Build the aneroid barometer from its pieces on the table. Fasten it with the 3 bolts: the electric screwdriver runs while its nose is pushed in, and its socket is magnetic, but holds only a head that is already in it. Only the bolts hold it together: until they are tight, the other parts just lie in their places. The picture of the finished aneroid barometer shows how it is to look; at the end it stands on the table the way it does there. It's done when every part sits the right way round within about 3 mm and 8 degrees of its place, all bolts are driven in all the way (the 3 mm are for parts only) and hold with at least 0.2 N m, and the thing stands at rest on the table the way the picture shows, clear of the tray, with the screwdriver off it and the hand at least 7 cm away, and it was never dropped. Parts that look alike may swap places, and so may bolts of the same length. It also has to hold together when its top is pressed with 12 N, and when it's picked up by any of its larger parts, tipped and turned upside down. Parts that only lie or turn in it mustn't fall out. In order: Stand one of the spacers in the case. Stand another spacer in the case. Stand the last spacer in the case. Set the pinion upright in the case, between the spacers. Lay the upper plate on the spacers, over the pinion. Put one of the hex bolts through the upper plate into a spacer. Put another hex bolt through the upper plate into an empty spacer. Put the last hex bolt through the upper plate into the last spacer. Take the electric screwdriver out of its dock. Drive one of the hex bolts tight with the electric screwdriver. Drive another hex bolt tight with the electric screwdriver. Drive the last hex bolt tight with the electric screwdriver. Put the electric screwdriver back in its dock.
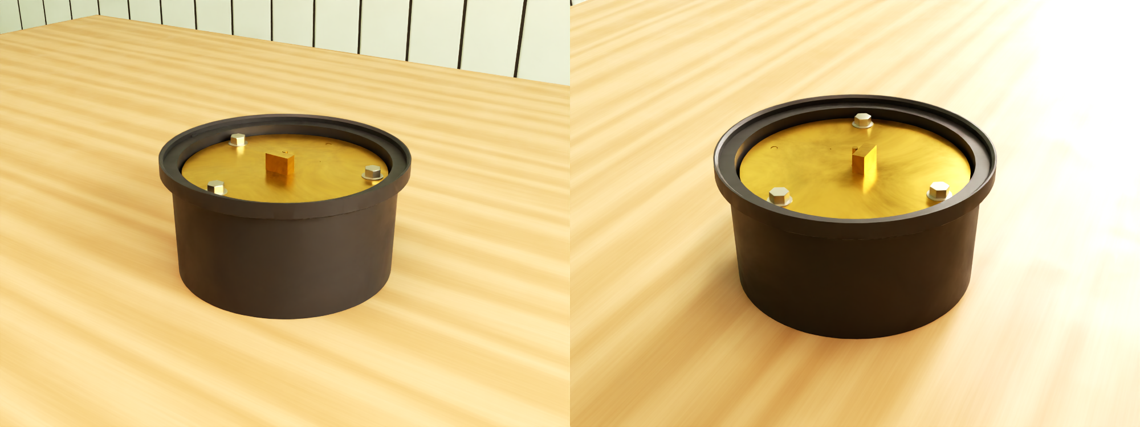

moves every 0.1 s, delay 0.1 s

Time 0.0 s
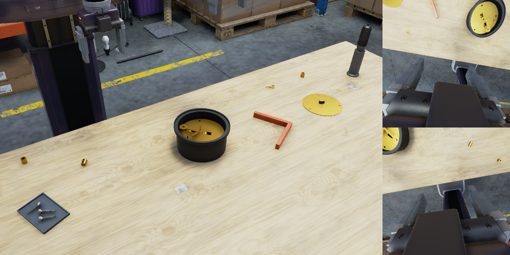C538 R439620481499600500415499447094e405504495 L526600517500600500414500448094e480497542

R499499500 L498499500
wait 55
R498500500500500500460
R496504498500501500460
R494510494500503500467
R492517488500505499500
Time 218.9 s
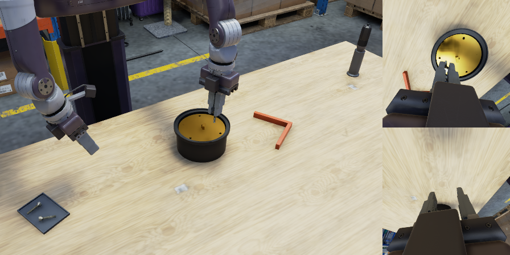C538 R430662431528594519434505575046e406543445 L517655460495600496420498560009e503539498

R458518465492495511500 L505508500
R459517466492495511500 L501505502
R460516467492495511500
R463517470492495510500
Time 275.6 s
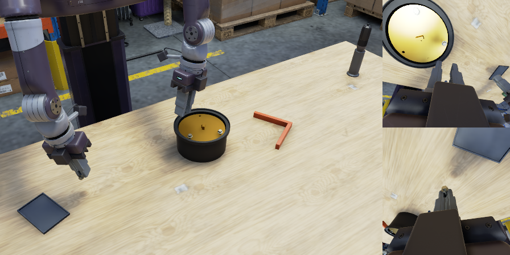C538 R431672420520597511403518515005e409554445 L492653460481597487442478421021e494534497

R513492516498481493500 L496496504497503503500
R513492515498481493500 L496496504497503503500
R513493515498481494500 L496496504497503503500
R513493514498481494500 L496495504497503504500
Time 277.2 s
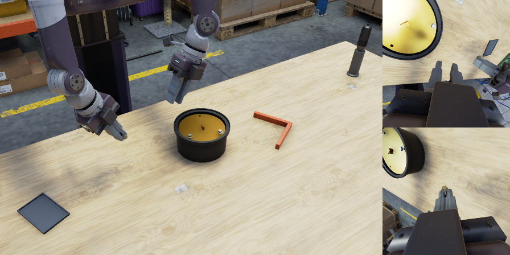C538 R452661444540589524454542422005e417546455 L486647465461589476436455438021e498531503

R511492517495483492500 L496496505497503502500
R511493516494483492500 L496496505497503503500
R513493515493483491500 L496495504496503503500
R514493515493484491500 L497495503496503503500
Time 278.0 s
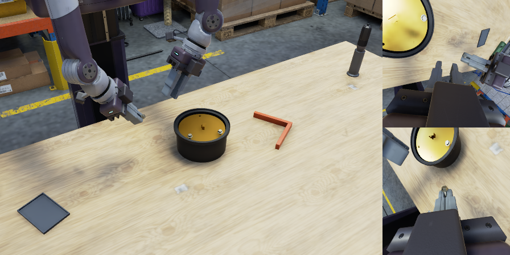C538 R463655455548582530507530405005e420544463 L483644468452583470435444449021e501530506

R511492515492485491500 L495496505496503503500
R512493516493485491500 L496496504496503503500
R513493515493484490500e506500505 L496496503497503503500
R512494514493485490500 L497496502497502502500
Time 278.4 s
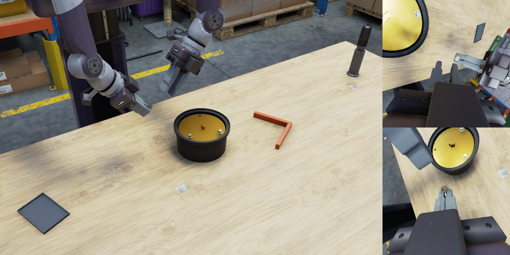C538 R468652461552579532531517406005e421544467 L481642469448579467435439455021e502531507

R510494513493487492500 L496496503497502502500
R507495511495489494500 L496497503497502502500
R504496508497492495500 L497497503
R502497505498496497500 L498498502
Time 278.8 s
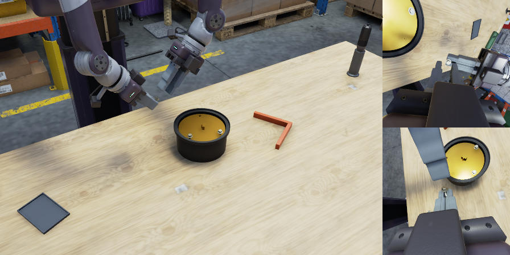C538 R473650467555576535550504413005e423543470 L480641470445576466436435460021e502531507

R501498503 L499499501499500500500
hold
hold
hold
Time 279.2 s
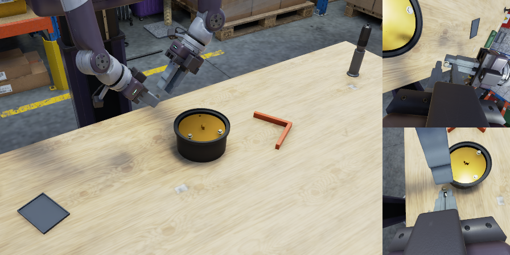C538 R473650468556575536553501415005e423543470 L479641470444575465436434461021e503531508

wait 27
L498500500
L497502500
L495505499
L492507498
L491507498
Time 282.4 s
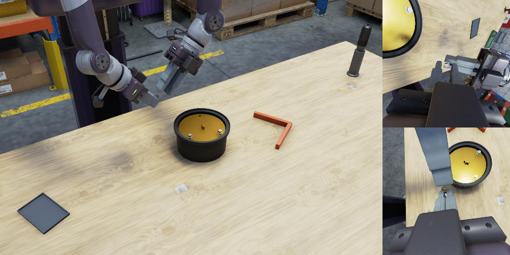C538 R473650468556575536553501415005e423543470 L479642470444575465436434461021e502532507

L494505498501500500500
L497503499
hold
hold
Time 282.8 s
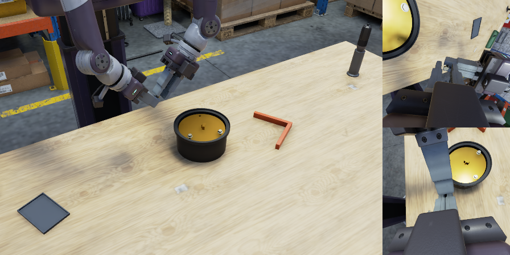C538 R473650468556575536553501415005e423543470 L476645469444576466436435460021e500534505

L499499501499500500479
hold
hold
hold
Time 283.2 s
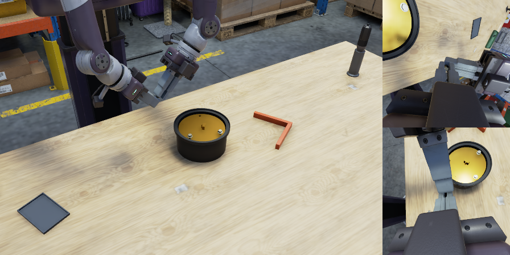C538 R473650468556575536553501415005e423543470 L476645469444575466436434460009e500534505

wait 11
R499499501500500500514
R499499501500500500511
hold
hold
hold
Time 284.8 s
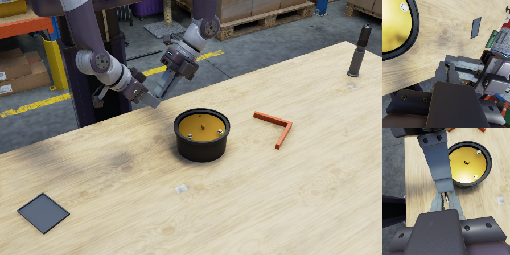C538 R473650468556575536553501415016e423543470 L476645469444575465436434460009e500534505

hold
R499499500 L500499501
R497497499 L501498501
R493493497 L502497502
R488488494499499500500 L505496504501501498500
R484486491498499501500 L510496507502501496500
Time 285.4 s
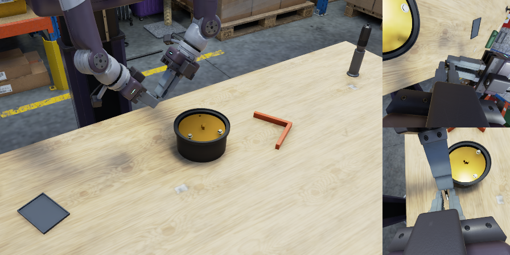C538 R472649467556575536553501415016e422542470 L477644469444575466436434460009e501534506

R480487490496498504500 L515498509504501492500
R479491490494497507500 L519502511506501488500
R479496489491495510500 L522506512508502485500
R479501488489494512500 L524510513509503483500
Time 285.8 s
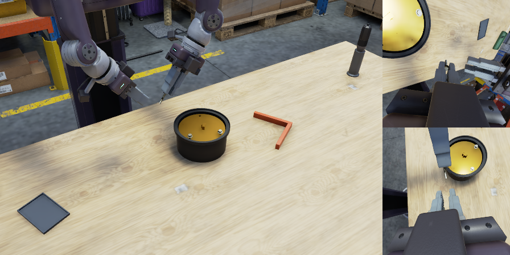C538 R465644463551579533555499417016e418536469 L483644472452582470429443458009e501530507

R479502488488494514500 L524512512510503482500
R479501488487494515500 L525513512510503482500
R479501489487493515500 L526512512510502482500
R479501488488493515500 L527512513510502482500
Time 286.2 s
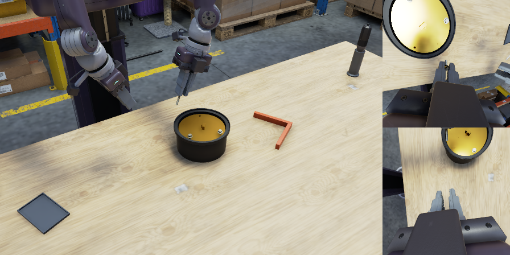C538 R456644457533592523562496422016e419530471 L493649477472594483417467456009e500528505

R479501487488493516500 L525512511509503483500
R480500487489493515500 L521513509508503485500
R482500489490493513500 L515513507506502489500
R486499493492495511500 L509512505503501492500
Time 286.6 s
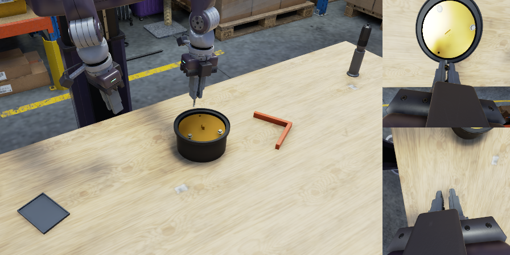C538 R447645452512599509571498429016e423525470 L503654481493600497410492456009e499529500

R490499496495497508500 L503510503
R494499498497498505500 L500507502501500498500
hold
hold
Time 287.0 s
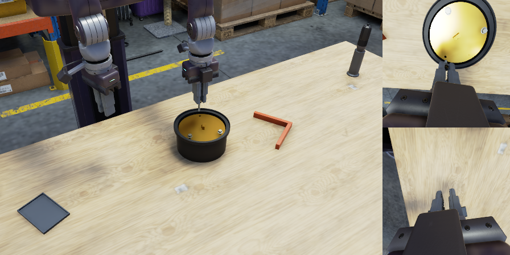C538 R443645449500600502574501433016e425523470 L505658482500600500410500457009e499533498

hold
hold
hold
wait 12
L500500501499498500500
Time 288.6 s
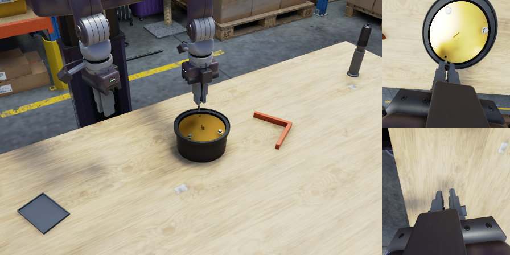C538 R443645449499600501575501433016e426523470 L505658482500600500410500457009e498533498

L501502500499493500500
L502504499499488500500
L502505499499484500500
L501505500499482499500
